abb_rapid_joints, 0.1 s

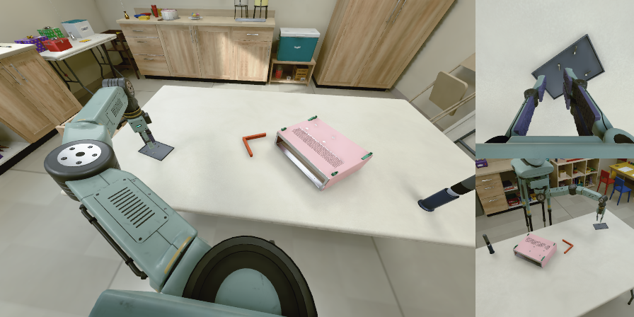R joints -70 101 101 51 75 89 -108, 704 478 79, 0 -1 -100, 78 62 -1, 29. Torso joints 608. Base. Camera 233 11 574, 65 9 -75, 13 -99 0
MoveAbsJ [-70.1,100.5,100.6,50.9,74.9,88.9,-108.0], vmax, fine, tool0;
g_MoveTo 29.3;
Set_torso [607.7];
Set_base [0.0,0.0,0.0];

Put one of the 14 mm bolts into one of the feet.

MoveAbsJ [-69.2,98.3,102.1,48.7,75.8,86.5,-113.3], vmax, fine, tool0;
Set_base [0.0,-0.2,0.0];
